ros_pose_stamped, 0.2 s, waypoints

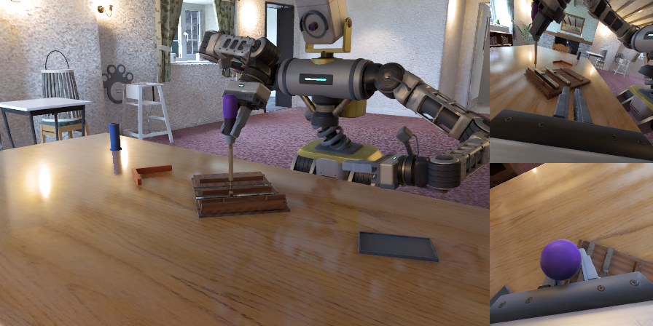R 558 17 969, 52 -10 -85, -19 -98 0, 29. L 400 252 888, 0 -100 -9, -100 0 0, 10. Base. Camera 1312 636 1151, -77 -59 -26, -61 79 0
right_pose: {position: {x: 0.5580, y: 0.0165, z: 0.9690}, orientation: {x: 0.957, y: -0.094, z: 0.273, w: 0.027}}
right_gripper: {position: 0.0290}
left_pose: {position: {x: 0.3998, y: 0.2519, z: 0.8885}, orientation: {x: 0.522, y: -0.520, z: 0.479, w: 0.477}}
left_gripper: {position: 0.0100}
base: {forward: 0.0000, left: 0.0000, turn_left: 0.000}

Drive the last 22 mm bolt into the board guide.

right_pose: {position: {x: 0.5781, y: 0.0067, z: 0.9550}, orientation: {x: 0.958, y: -0.094, z: 0.268, w: 0.027}}
right_gripper: {position: 0.0000}
left_pose: {position: {x: 0.4010, y: 0.2517, z: 0.8881}, orientation: {x: 0.522, y: -0.519, z: 0.479, w: 0.478}}
base: {forward: -0.0005, left: 0.0001, turn_left: 0.000}
